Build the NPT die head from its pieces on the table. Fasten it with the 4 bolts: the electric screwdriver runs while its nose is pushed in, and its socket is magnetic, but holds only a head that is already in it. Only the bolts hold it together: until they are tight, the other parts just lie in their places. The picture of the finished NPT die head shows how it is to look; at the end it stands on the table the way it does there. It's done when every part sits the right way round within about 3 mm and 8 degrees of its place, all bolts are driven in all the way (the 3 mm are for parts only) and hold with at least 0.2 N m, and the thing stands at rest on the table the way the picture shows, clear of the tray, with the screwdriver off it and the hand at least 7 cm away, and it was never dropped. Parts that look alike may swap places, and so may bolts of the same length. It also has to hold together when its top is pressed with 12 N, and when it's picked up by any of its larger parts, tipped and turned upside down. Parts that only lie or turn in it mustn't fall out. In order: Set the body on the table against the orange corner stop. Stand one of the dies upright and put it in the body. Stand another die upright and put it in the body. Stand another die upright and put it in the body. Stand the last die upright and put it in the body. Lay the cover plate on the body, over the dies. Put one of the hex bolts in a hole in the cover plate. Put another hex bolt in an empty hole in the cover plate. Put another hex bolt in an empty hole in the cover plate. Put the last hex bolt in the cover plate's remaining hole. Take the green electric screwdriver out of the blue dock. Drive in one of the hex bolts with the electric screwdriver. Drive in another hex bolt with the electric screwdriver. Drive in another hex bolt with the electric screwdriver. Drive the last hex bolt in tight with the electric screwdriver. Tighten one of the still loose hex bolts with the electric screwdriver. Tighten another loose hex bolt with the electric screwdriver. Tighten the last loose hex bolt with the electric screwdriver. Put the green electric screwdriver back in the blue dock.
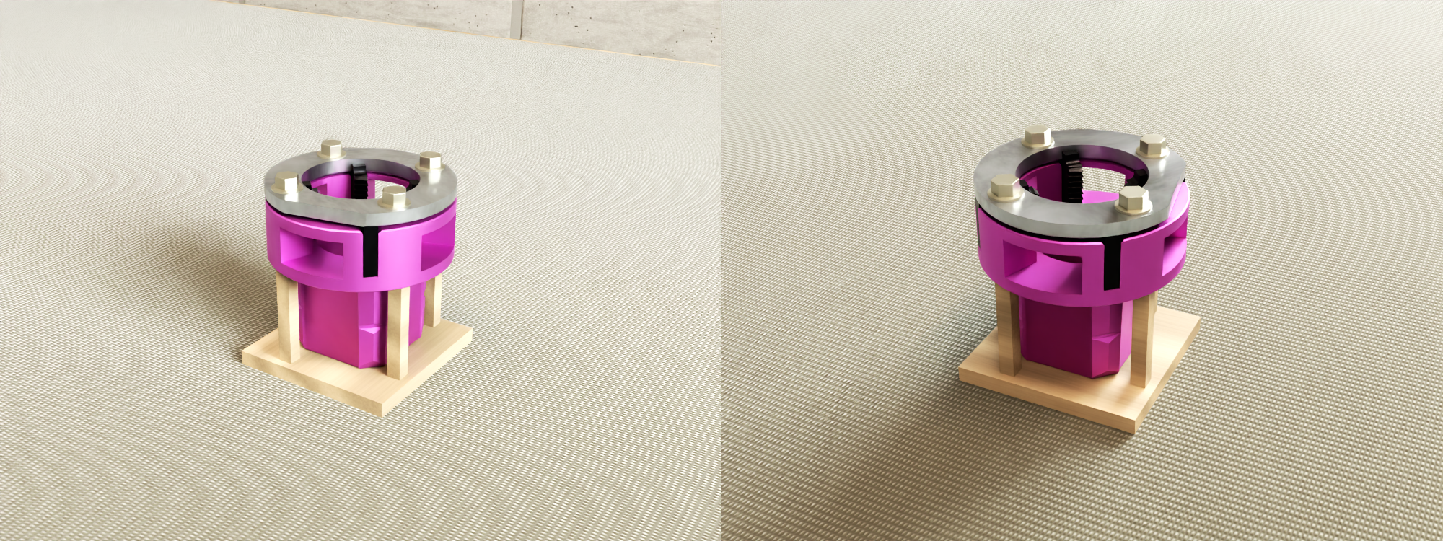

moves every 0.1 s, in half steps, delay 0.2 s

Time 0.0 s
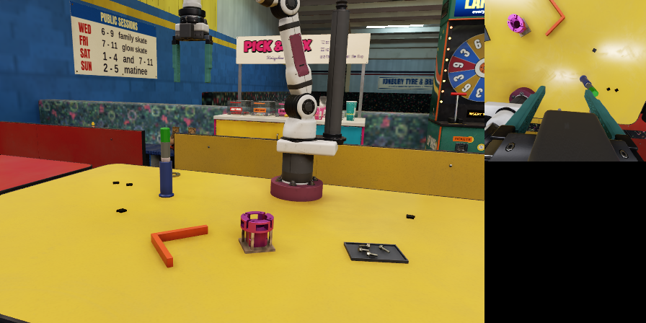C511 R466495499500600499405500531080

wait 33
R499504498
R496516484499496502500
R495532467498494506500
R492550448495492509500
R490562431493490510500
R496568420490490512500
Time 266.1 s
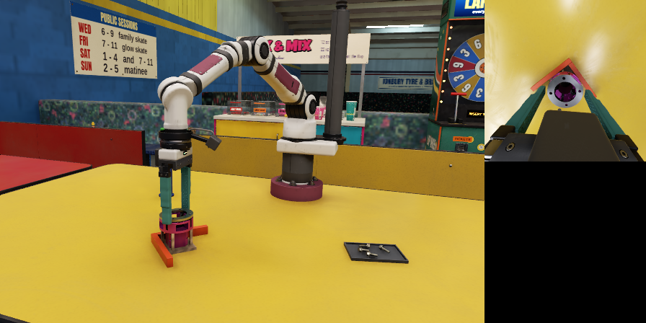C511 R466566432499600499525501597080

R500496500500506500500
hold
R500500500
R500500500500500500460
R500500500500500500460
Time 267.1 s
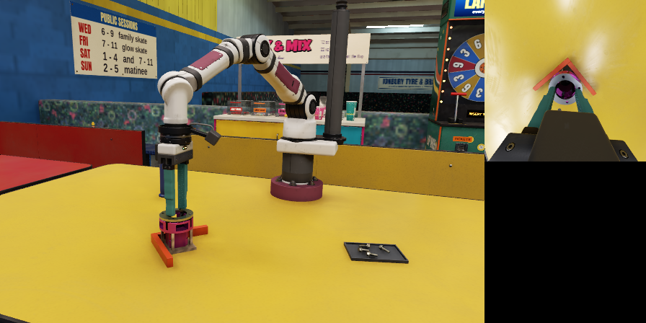C511 R466564432499600499530501595033

hold
hold
R500506500
R500514500
R500518500
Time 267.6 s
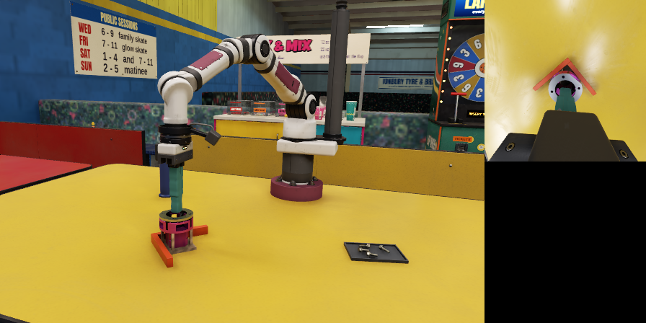C511 R466564432499600499530501595000

R500518500
R500516500
R500514500
R504510499
R509504498
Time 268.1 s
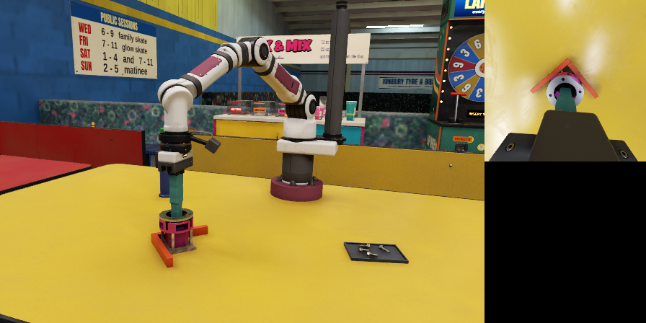C511 R466568432499600499530501595000

R509500498
R507498498
R505500497
R501500498
R495500496
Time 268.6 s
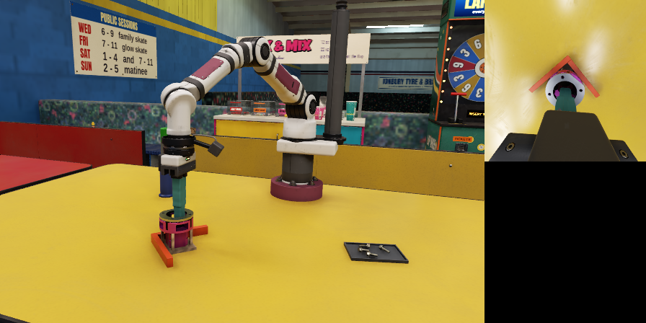C511 R468569432499600499530501595000

R488500497
R488500499
R492500500
R493500502
R493500504
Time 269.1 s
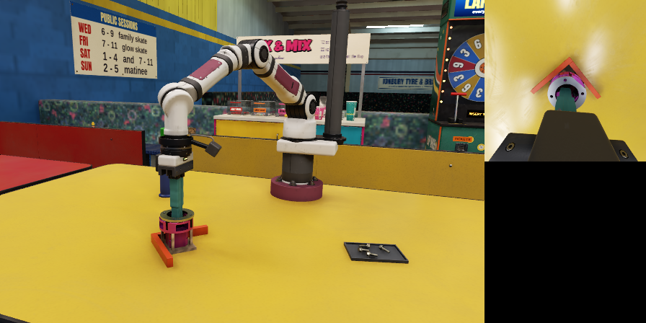C511 R466569431499600499530501595000

R492500506
R494500507
R496500505
R498500506
R505500505
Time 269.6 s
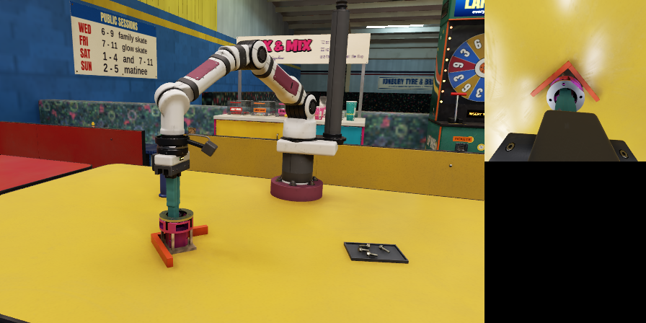C511 R465569432499600499530501595000

R511502505
R512500503
R508500502
R507500498
R509500496
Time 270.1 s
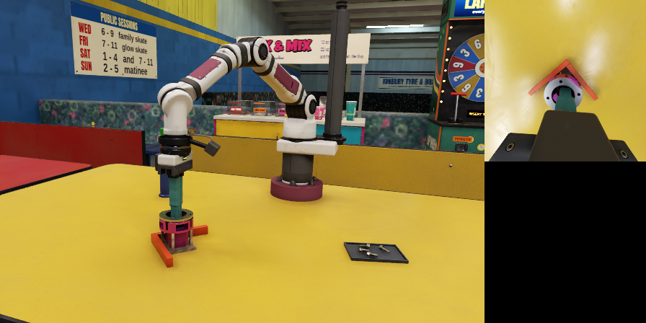C511 R466569433499600499530501595000

R508500494
R506500493
R504500495
R499500496
R495500495
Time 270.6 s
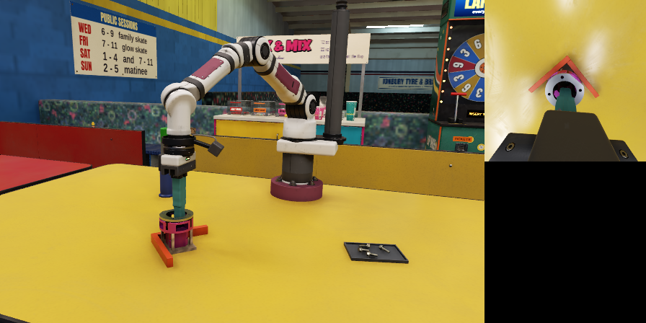C511 R468569432499600499530501595000

R491500495
R490500499
R492500500
R493500502
R493500504
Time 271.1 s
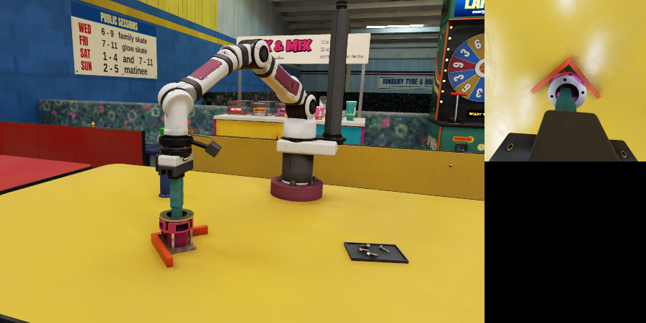C511 R466569431499600499530501595000

R495500505
R496500507
hold
R499500504
R503500503
